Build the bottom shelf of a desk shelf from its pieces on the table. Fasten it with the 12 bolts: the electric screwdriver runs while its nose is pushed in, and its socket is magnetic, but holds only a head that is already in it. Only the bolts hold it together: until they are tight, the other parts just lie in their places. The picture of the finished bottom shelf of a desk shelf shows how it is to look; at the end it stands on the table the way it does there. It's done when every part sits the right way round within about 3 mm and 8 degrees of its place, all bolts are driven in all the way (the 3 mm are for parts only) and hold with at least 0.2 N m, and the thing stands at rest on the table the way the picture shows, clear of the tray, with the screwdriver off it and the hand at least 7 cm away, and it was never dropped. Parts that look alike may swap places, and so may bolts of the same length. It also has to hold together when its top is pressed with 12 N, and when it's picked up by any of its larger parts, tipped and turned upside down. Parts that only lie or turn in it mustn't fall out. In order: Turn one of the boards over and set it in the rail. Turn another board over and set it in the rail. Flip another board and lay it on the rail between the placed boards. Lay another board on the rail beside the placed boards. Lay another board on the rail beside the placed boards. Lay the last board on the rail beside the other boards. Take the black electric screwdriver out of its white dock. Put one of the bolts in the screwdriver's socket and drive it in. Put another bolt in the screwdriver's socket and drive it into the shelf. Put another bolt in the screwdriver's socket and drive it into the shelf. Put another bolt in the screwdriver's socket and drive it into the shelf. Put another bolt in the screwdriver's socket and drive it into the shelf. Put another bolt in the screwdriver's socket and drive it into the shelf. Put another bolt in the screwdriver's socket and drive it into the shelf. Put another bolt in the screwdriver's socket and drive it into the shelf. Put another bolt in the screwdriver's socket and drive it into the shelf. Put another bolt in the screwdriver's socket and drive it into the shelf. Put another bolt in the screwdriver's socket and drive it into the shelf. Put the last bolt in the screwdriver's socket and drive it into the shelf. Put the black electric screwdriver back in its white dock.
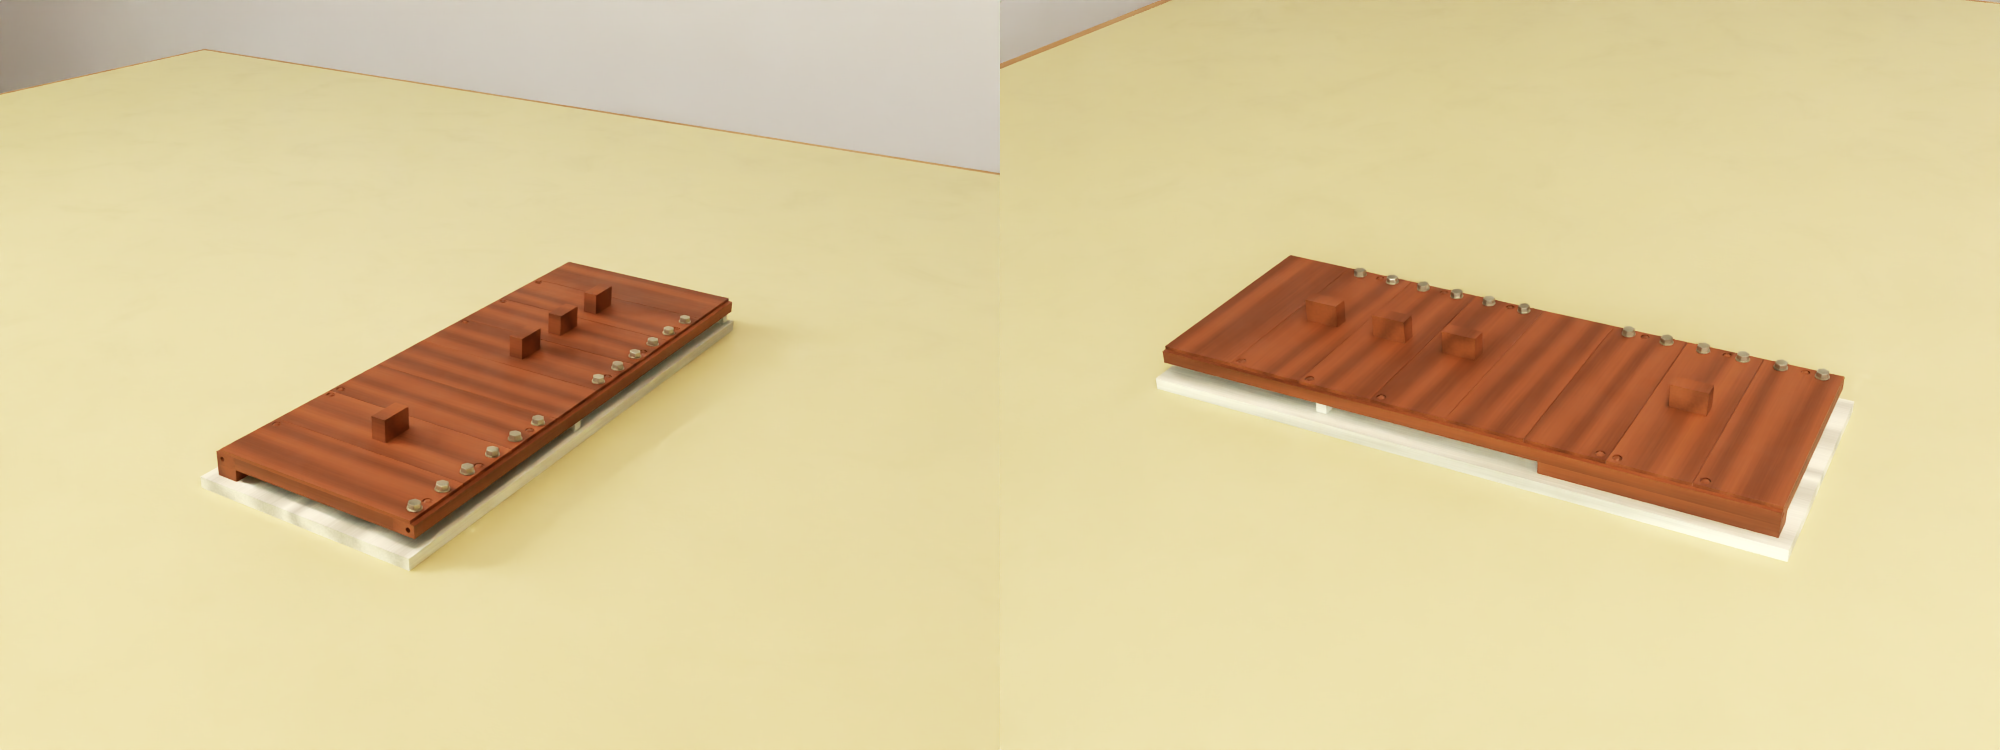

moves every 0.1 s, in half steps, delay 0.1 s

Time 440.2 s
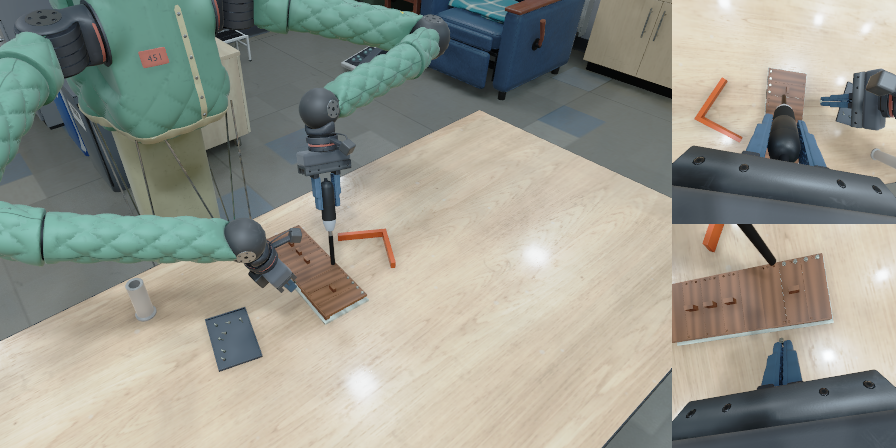C541 R472721447534590527562500422002e335633410 L493686476506592461412487455032e559636602

L498476473507460550500
L496480473509462548500
L496486471511462548500
L493494469515462547500e489526478
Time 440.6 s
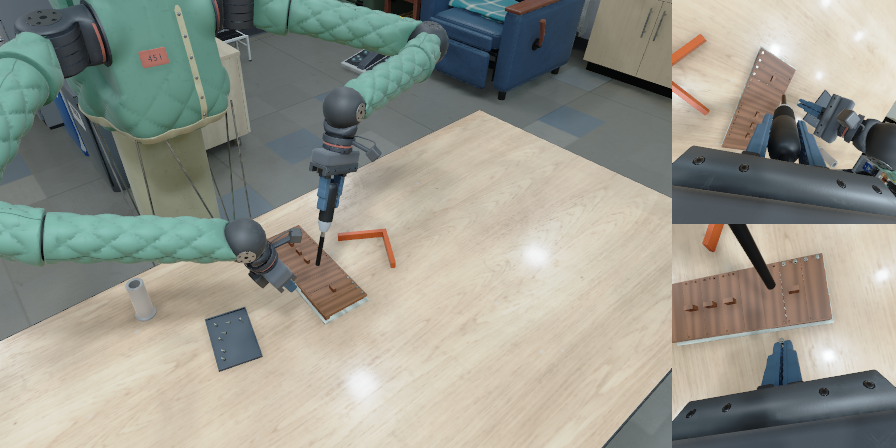C541 R472721447534590527562500422002e335633410 L493681469478591465444459428032e559640602

L490500470516466541500
L482510471512476530500
R498500502 L479518479507486519500
L482518485
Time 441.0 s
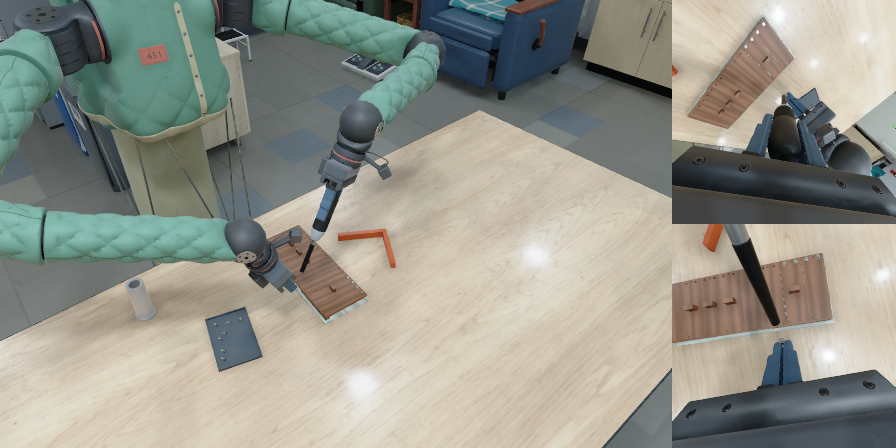C541 R472721447534590527562500422002e335632410 L491683462461586468473456414032e557645598

L489512492
L494504499
R498496502
hold
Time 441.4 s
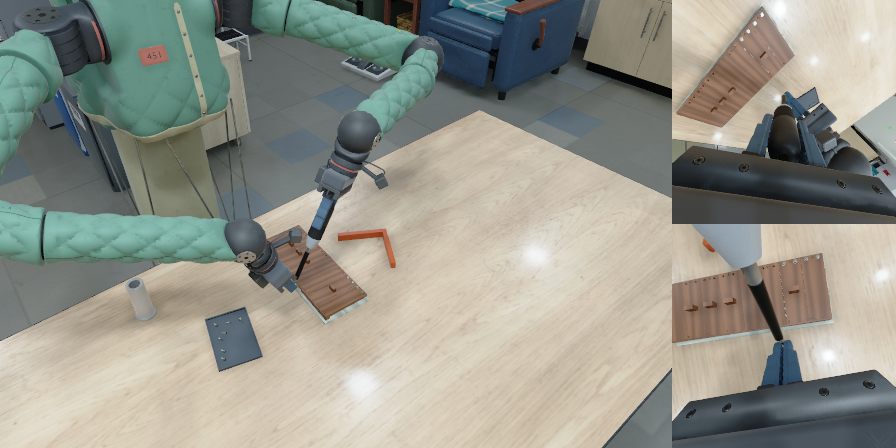C541 R472721447534590527562500422002e335632410 L489686460460586468475456414032e555648596

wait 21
L498498500
L496500497
L496502497
L496502499
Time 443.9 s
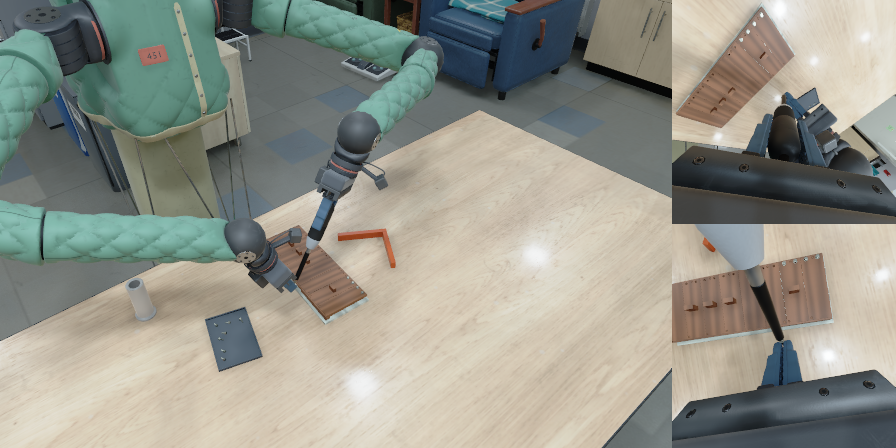C541 R472721447534590527562500422002e335632410 L489687460460586468474456414032e555648595

L496502499
L496500499
L496500501489524492500
L498500502471560477500
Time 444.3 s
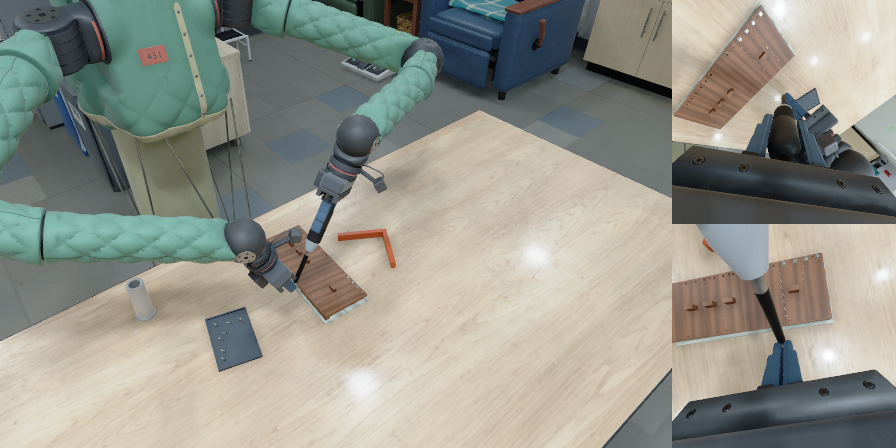C541 R472721447534590527562500422002e335632410 L488688459460586468474456414032e555649595

L497498504460584470500
L498498502457592467500e499502492
L498496502457592467500
L498496502457590467500
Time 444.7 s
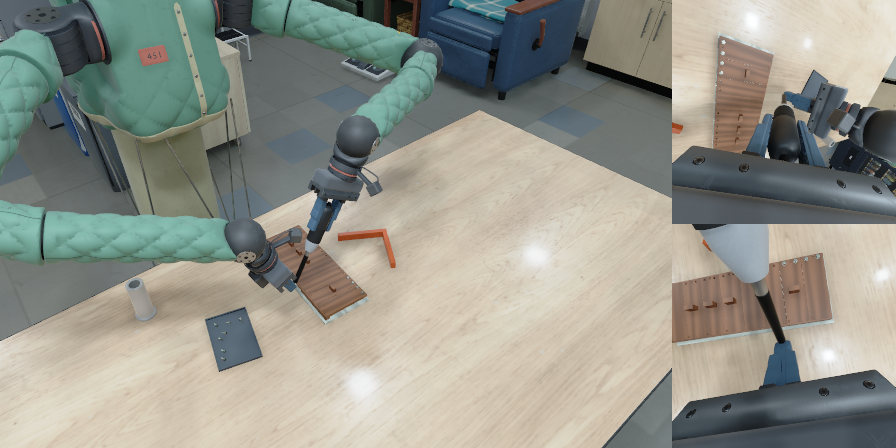C541 R472721447534590527562500422000e335632410 L488688460459586468426449456032e555649595

L498496502457592465500
L498496502457592465500
L498496502457592467500
L498496500455594467500e497502491
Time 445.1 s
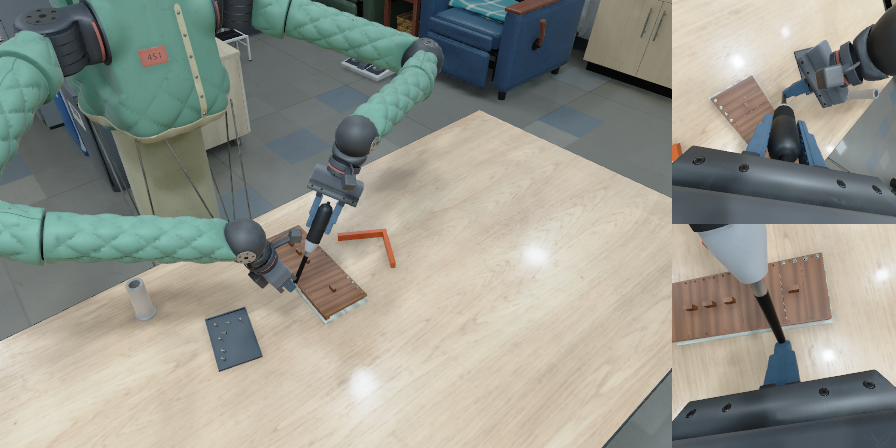C541 R472721447534590527562500422000e335632410 L487688460460586468410468529032e555649595

L498496502460586470500
L498496502474552482500
L498498502491516495500
hold
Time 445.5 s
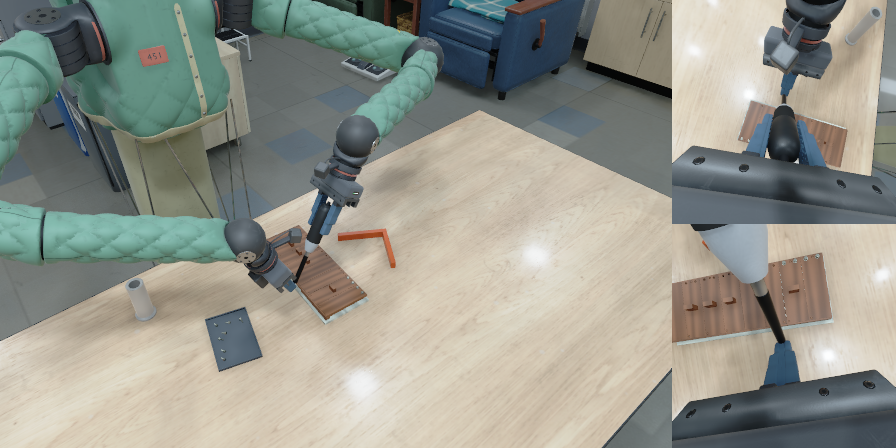C541 R472721447534590527562500422000e335632410 L487688460459586469438499579031e555648595

hold
hold
hold
hold
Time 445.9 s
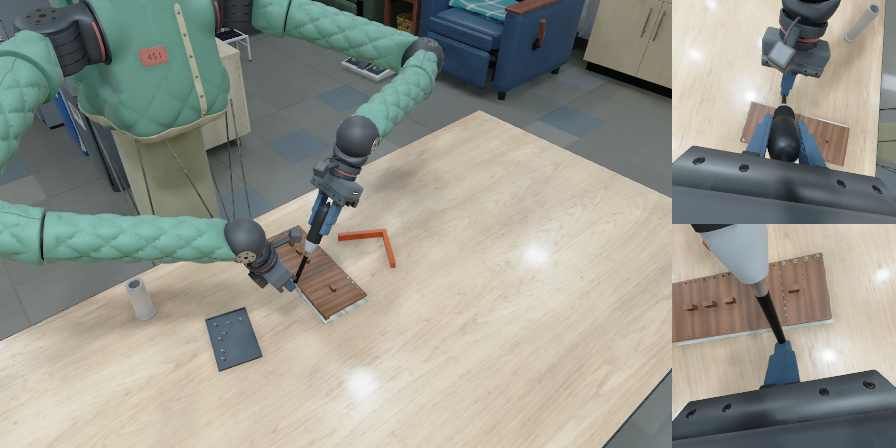C541 R472721447534590527562500422000e335632410 L487688460459586469439500579032e555648595

R500496502
hold
hold
hold
